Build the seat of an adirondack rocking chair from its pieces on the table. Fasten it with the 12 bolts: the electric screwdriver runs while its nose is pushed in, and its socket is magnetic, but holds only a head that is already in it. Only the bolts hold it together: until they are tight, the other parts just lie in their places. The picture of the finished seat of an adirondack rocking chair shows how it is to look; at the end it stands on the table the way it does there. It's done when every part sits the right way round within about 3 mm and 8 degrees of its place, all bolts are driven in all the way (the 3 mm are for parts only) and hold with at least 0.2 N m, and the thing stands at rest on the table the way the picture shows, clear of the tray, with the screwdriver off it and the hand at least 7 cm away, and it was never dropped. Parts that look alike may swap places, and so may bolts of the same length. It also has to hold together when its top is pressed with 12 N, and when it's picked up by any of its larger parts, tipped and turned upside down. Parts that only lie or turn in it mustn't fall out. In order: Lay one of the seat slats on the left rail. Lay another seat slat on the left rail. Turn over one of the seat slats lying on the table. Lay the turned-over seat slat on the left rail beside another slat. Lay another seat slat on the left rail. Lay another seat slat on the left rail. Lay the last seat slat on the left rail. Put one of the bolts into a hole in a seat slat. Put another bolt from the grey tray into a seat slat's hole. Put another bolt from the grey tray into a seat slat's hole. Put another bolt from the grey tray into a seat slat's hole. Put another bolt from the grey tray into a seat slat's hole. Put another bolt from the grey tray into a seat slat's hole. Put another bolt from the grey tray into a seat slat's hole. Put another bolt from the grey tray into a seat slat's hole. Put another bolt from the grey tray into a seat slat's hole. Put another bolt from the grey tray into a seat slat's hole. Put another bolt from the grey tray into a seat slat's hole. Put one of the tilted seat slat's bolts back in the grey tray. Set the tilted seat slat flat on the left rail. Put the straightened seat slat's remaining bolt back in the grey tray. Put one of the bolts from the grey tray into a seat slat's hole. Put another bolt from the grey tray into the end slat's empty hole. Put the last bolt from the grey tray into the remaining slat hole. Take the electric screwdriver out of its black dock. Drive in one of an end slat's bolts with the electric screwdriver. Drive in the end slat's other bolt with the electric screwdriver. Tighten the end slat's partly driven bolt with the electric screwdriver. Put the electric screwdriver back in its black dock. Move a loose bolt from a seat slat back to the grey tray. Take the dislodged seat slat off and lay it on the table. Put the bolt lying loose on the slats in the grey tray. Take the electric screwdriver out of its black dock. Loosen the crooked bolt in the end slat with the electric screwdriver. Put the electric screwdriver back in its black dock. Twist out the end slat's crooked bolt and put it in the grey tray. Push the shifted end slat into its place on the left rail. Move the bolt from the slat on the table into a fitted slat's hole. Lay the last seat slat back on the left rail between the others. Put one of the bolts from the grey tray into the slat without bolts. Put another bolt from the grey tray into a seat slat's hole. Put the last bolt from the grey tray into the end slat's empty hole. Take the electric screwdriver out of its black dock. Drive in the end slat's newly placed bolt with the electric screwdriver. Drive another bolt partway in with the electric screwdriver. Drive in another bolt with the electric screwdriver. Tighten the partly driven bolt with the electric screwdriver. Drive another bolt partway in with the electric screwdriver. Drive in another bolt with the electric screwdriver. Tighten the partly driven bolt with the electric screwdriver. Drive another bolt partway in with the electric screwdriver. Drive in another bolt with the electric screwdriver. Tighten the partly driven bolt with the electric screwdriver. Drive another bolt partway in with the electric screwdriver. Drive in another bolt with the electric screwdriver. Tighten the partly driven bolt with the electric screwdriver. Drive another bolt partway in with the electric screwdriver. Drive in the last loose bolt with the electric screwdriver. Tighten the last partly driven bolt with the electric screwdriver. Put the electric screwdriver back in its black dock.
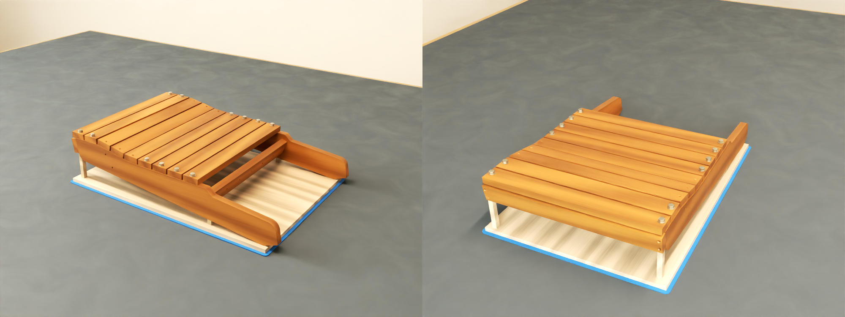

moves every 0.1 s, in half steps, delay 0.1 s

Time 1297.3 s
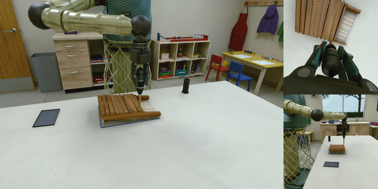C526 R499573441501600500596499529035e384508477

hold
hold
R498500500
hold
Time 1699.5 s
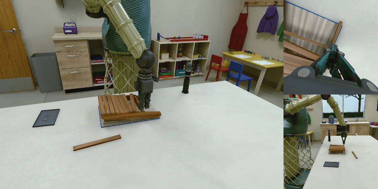C526 R504607442499600500535500406000e437456477

hold
hold
hold
R500506502
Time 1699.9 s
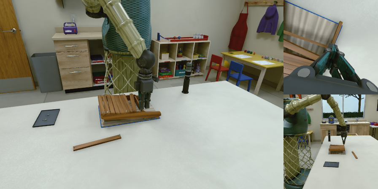C526 R504607442499600500535500406000e437456477

R500504500
R500502500
hold
R500500502
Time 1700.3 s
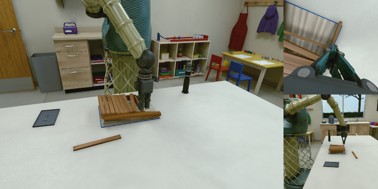C526 R504607442500600500535500406000e437456477

hold
hold
R500500500
R500498500
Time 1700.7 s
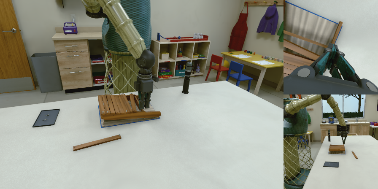C526 R504607442500600500535500406000e436456477

hold
R500496502
R500496502
R500494500
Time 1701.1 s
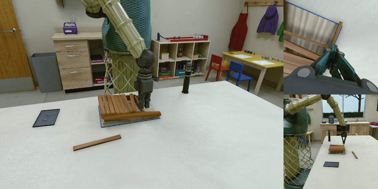C526 R504606442500600501535501406000e436456477

R500494500
R500492500
R500492500
R500490500
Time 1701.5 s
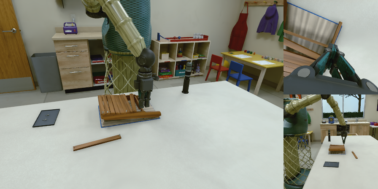C526 R504605442500600501535501406000e435455477

R502490500500500500514
hold
R500498500
hold
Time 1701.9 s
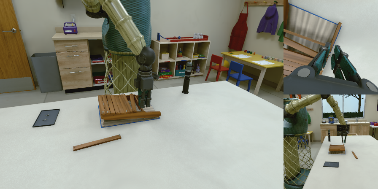C526 R504603442500600501535501406014e435454478

hold
hold
hold
hold
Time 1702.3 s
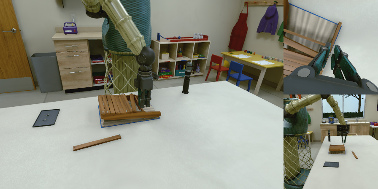C526 R504603442500600501535501406014e435454478

hold
hold
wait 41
R500492500
R498480496500498500500
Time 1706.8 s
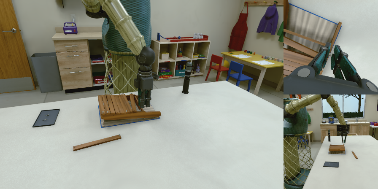C526 R504603442500600501535501406014e435454478

R498478492502484500500
R497488490504464500500
R495500490506448500500
R498504492508440498500
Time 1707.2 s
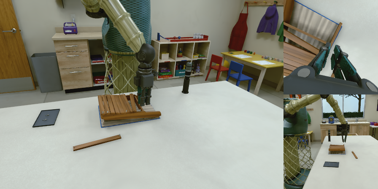C526 R504600441500600501543501410014e430454477

R498502494510436497500e461540484
R498500496508434496500
R500502496508434496500
R498504494508436494500
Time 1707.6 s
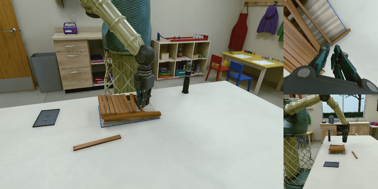C526 R503600439500600508582505443014e422463474

R498504496510434493500
R498502496509434491500
R500502496509436491500
R500504496509436489500
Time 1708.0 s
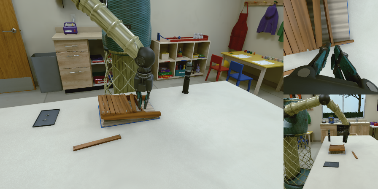C526 R503601438499599513599503483014e415472471

R498502494509434487500
R498502494507436488500
R498502494507436488500
R500502496509436485500
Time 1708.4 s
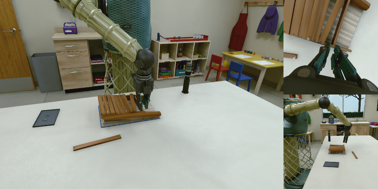C526 R502601437499598520595495531014e411481470

R500504496509436485500
R498502496509436485500
R498502496509436483500
R498502494509438481500
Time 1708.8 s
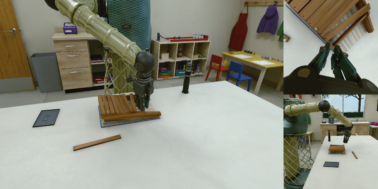C526 R502602436498597526564481575014e408489469

R498504496511438481500
R498504496511438481500
R500504496509436479500
R500502496509438477500
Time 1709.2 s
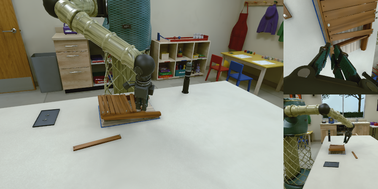C526 R501603435498595533520468593014e407497469

R498502496511438477500
R498502494511438477500
R500504496508440475500
R500504496508440473500
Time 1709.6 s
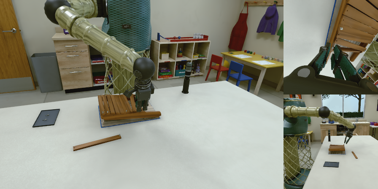C526 R501603434498593538476463590014e407503469

R498504496510440473500
R498504496510440473500
R500504496510440473500
R500504498510442471500
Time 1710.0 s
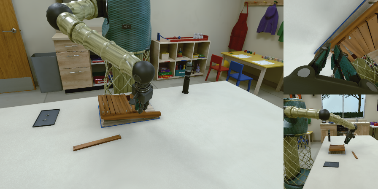C526 R500604433498590544429468562014e408510470

R500502498510442469500
R498504496510442469500
R498504496508446469500
R500508496508450471500
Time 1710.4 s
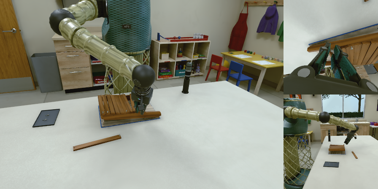C526 R500604432497587549404484523014e410515470

R500512496507462478500
R500520496503478488500
R498520498
R500512500500498500500
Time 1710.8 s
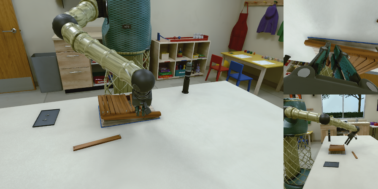C526 R500606431497585552400499496014e411520471

hold
hold
hold
hold
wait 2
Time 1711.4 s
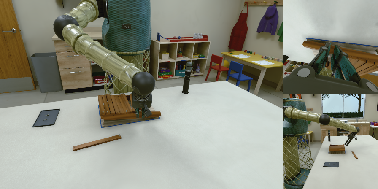C526 R500609431496585552400500494014e412521471

hold
R500500500
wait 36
R500500500500500500496
R500500502498500500500
R500502504496500498500
R500504506496500498500
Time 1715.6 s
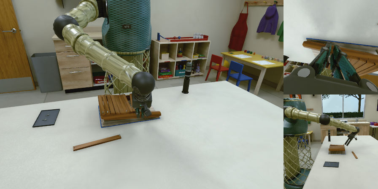C526 R500609431496586551400500494010e412521471

R500506506
R500506504
R500506504
R500504504
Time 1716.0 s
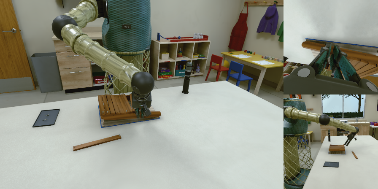C526 R500610432497586550400500494010e410521471

R500504504
hold
R500502502
hold
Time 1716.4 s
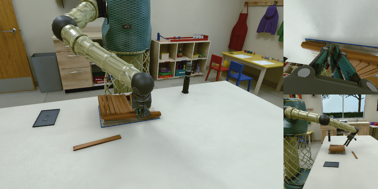C526 R500611432497586550400500494010e410521471

R500502502
hold
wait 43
R502500500500500500490
hold
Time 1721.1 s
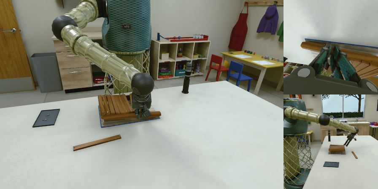C526 R500612433497586550400500494010e410522471

hold
R500498500
hold
hold
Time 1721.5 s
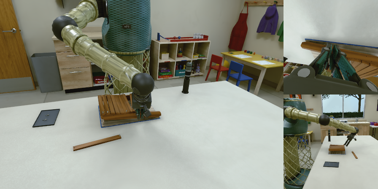C526 R500611433497586550400500494006e410522471

hold
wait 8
R500500502498500500500
R500496502488500499500e484478497
R500492504478500499500
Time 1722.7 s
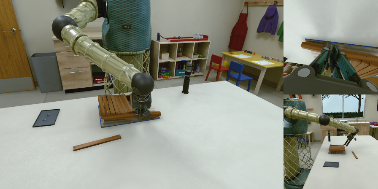C526 R500611433497587550400500494006e410521471

R500498502500500500500
hold
hold
hold
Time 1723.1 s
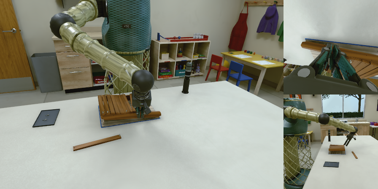C526 R500611433497588547400500494006e409519471

hold
hold
hold
hold
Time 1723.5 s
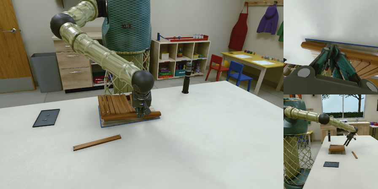C526 R500611433497588547400500494006e409519471

R500500500
hold
hold
hold
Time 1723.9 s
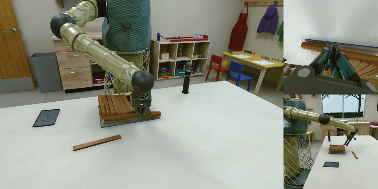C526 R500611433497588547400500494006e409519471

hold
hold
hold
hold
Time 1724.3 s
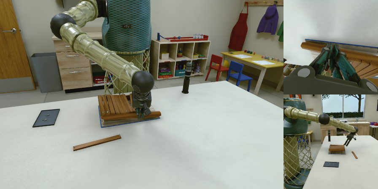C526 R500611433497588547400500494006e409519471

hold
hold
hold
hold
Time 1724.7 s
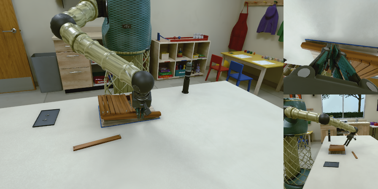C526 R500611433497588547400500494006e409519471

hold
hold
hold
hold
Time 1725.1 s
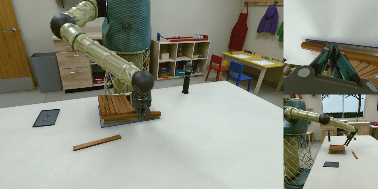C526 R500611433497588547400500494006e409519471

hold
hold
hold
hold
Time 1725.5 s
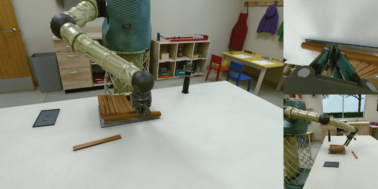C526 R500611433497588547400500494006e409519471

hold
hold
hold
hold
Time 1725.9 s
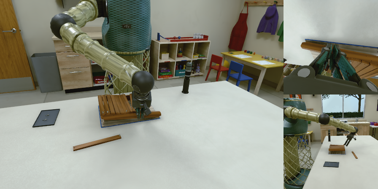C526 R500611433497588547400500494006e409519471

hold
hold
hold
hold
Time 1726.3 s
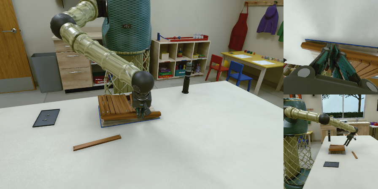C526 R500611433497588547400500494006e409519471

hold
hold
hold
hold
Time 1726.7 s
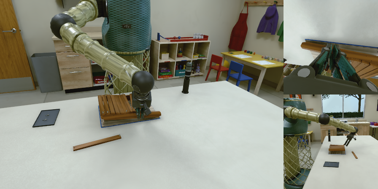C526 R500611433497588547400500494006e409519471

hold
hold
hold
hold
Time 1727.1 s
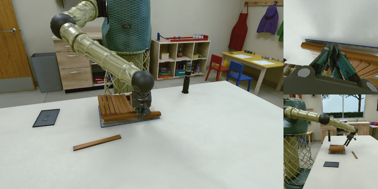C526 R500611433497588547400500494006e409519471

hold
hold
hold
hold
